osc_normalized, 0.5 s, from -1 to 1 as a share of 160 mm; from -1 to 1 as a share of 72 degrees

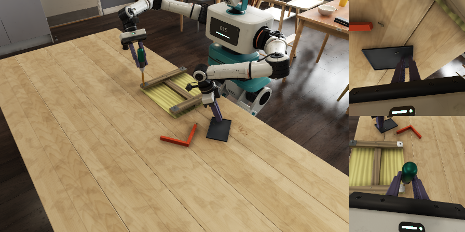R 564 -146 183, 10 62 -78, 99 -16 0, 32. L 408 274 26, -27 29 -92, -75 -66 1, 11. Base. Camera 1138 889 839, -46 -61 -65, -80 60 -1

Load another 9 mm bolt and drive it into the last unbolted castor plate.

[0.000, 0.005, -0.010, 0.000, 0.000, 0.000, 1.00, -0.042, 0.137, 0.078, -0.236, -0.150, -0.232, 1.00, 0.000, 0.000, 0.000]
